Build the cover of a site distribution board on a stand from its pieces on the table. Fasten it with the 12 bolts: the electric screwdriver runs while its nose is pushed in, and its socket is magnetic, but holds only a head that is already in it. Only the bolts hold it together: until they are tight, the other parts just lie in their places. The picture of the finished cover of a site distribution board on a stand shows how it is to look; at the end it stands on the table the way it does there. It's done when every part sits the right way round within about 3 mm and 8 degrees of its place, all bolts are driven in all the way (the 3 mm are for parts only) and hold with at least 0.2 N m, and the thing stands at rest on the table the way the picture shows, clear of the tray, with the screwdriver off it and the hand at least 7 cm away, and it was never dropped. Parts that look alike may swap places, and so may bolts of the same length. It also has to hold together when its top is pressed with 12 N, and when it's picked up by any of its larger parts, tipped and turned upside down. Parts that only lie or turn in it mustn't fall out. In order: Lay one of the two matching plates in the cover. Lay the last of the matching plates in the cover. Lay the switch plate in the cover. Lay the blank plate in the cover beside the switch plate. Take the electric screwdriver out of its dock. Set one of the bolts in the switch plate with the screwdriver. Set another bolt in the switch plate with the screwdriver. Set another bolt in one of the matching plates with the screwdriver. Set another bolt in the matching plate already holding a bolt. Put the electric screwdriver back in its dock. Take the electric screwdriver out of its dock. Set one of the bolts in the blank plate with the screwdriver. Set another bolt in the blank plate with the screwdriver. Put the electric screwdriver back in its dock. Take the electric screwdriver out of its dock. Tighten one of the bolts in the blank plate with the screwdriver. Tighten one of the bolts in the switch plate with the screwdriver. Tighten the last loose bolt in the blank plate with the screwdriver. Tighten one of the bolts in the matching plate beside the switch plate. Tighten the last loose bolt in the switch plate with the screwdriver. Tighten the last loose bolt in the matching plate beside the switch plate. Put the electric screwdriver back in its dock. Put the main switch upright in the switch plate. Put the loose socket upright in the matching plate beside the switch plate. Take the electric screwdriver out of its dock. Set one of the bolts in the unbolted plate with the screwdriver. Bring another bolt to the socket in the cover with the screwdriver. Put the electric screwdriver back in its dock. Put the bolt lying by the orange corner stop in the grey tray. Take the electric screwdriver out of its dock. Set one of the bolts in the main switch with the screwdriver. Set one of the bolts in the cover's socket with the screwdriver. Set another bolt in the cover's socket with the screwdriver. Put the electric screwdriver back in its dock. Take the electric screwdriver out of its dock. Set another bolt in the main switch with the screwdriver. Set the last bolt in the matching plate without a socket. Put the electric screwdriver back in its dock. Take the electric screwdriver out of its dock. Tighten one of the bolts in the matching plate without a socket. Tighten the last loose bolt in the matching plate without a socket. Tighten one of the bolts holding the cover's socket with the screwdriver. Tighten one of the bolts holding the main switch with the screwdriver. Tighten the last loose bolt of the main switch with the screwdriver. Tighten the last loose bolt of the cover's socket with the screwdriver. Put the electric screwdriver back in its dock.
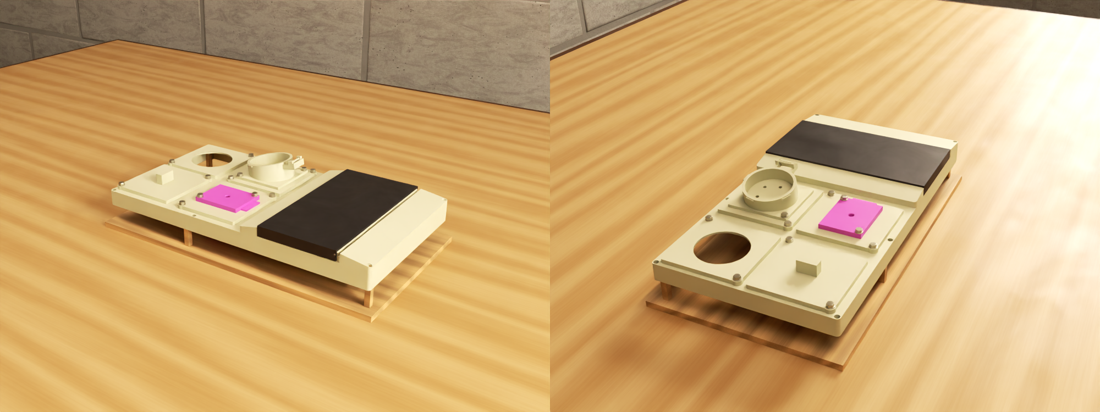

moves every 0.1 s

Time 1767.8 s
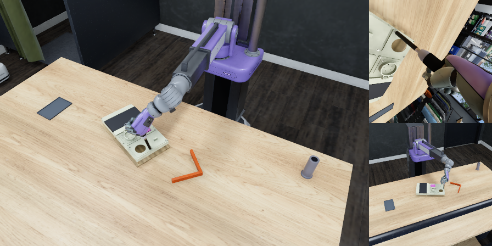C545 R444709452417541539483548414000t536565601i519531574m505529574r492526570l481528565e497675480

hold
hold
R500499501
hold
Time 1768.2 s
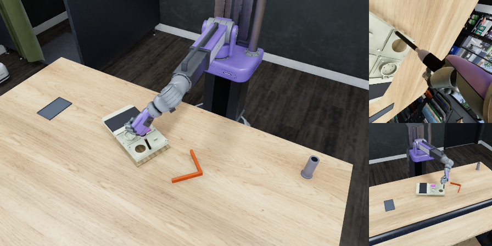C545 R444709453418541539483547414000t536565601i519531574m505529574r492526570l481528565e497675480

R501500502t498504498
R502500502
R502500502
R502499502
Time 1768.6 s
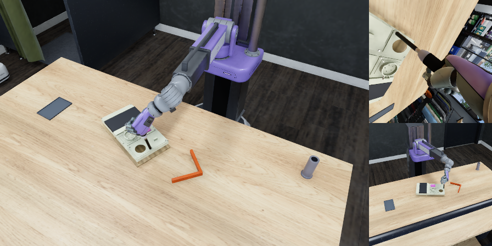C545 R444709453418541539483547414000t535565602i519531574m505529574r492526569l481528565e497675480

R502499502t499504498
R502499502
hold
hold
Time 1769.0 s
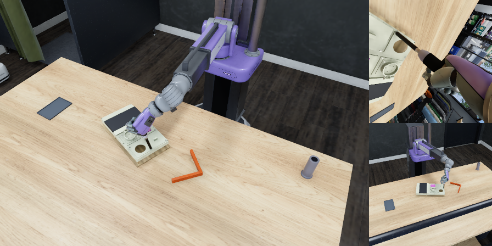C545 R445709453418541539483547414000t536565602i519531574m505529574r492526569l481528565e498675480

Ri501499478
hold
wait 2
R499500501
R500499501500500501500
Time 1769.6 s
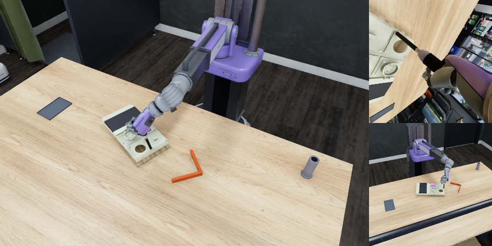C545 R445709453418541539483547414000t536565602i519531574m505529574r492526569l481528565e498675480

R505497504497500505500
R512495508494500510500
R515494510493499512500
R515495509493499512500
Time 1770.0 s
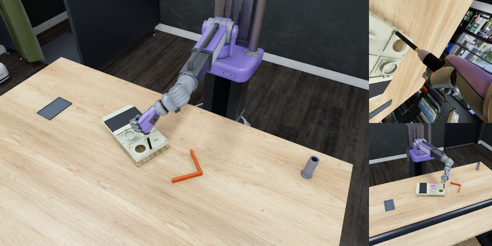C545 R448707455413534536478539411000t536565602i519531574m505529574r492526569l481528565e504678485

R509498507495500508500i500500478
R503501503
R499502501
R499503501
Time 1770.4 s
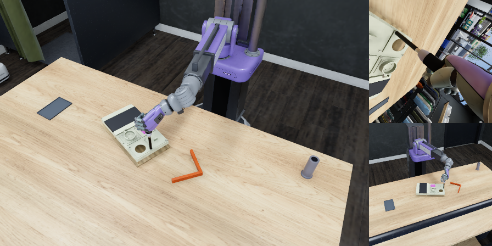C545 R450707457411530535476534409000t536565602i519531574m505529574r492526569l481528565e508681488

hold
R499502501
hold
hold
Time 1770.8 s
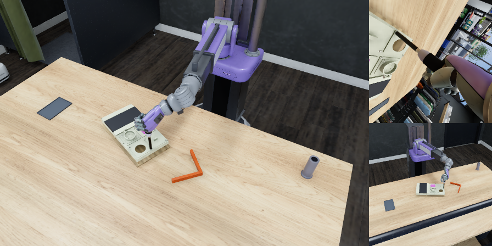C545 R450708457411530535476534409000t536565602i519531574m505529574r492526569l481528565e508682488

Rt498505497
hold
hold
hold
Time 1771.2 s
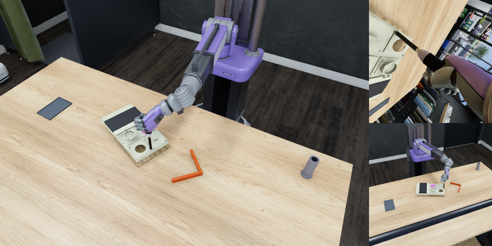C545 R450708457411530535476534409000t536565602i519531574m505529574r492526569l481528565e508682488

hold
hold
R499503501
hold
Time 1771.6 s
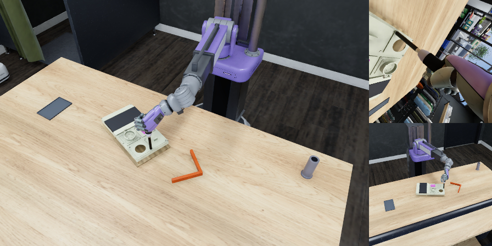C545 R450708457411530535476534409000t536565602i519531574m505529574r492526569l481528565e508682488

R499503501
hold
hold
R500502501
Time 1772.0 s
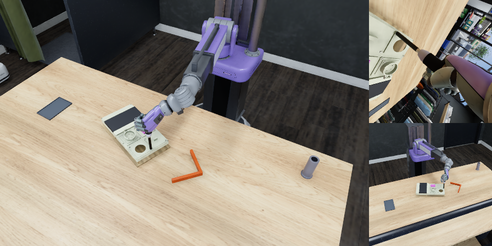C545 R450708457411531535476534409000t536565602i519531574m505529574r492526569l481528565e507682488

hold
hold
R500503501
hold
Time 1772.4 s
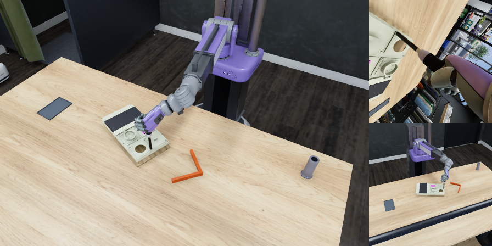C545 R450709457411530535476534409000t536565602i519531574m505529574r492526569l481528565e508682488

Ri501499479
hold
hold
hold
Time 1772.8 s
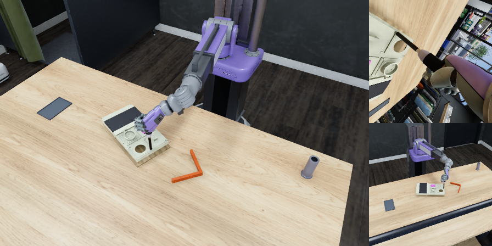C545 R450709457411530535476534409000t536565602i519531574m505529574r492526569l481528565e508682488

hold
hold
hold
hold
